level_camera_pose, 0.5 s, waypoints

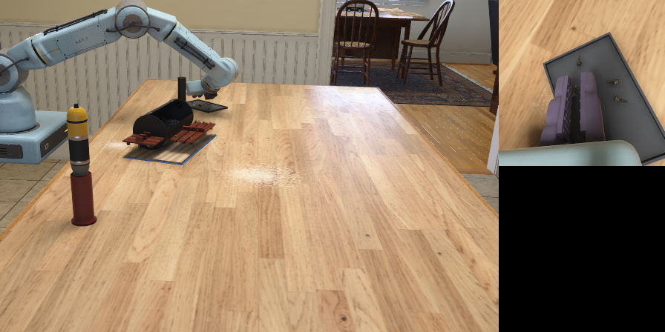R -160 444 1950, -46 55 70, 83 0 55, 10. Base. Camera 488, 1 34 94, 100 -3 0
R460611738454555570583500555010 B500500500

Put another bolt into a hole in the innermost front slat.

R455618744
